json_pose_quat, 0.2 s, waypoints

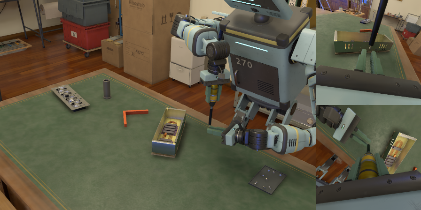R 500 54 266, 0 0 -100, 89 -45 0, 33. L 497 62 115, 17 -97 -18, -98 -17 0, 12. Base. Camera 1550 775 918, -62 -62 -48, -71 70 2
{"right": {"position": [0.500, 0.054, 0.266], "rotation": [0.000, 0.853, 0.523, -0.001], "gripper": 0.033}, "left": {"position": [0.497, 0.062, 0.115], "rotation": [0.412, 0.587, -0.493, 0.492], "gripper": 0.012}, "base": [0.000, 0.000, 0.000]}

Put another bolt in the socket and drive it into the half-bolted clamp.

{"right": {"position": [0.500, 0.053, 0.266], "gripper": 0.000}, "left": {"rotation": [0.410, 0.587, -0.494, 0.492]}}
